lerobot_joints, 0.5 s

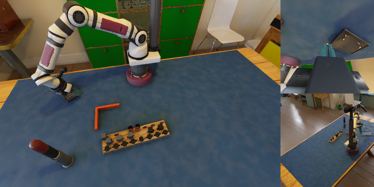R joints 65 53 84 -39 75 -49, 104 -384 43, -39 17 -90, -43 -90 2, 7. Camera 654 -95 614, -63 9 -77, 18 98 -3
{"j1.pos": 64.8, "j2.pos": 52.8, "j3.pos": 84.4, "j4.pos": -39.4, "j5.pos": 74.9, "j6.pos": -49.1, "grip.pos": 8}

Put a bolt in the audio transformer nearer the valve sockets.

{"j1.pos": 55.5, "j2.pos": 46.7, "j3.pos": 95.6, "j4.pos": -22.7, "j5.pos": 69.0, "j6.pos": -32.3, "grip.pos": 0}
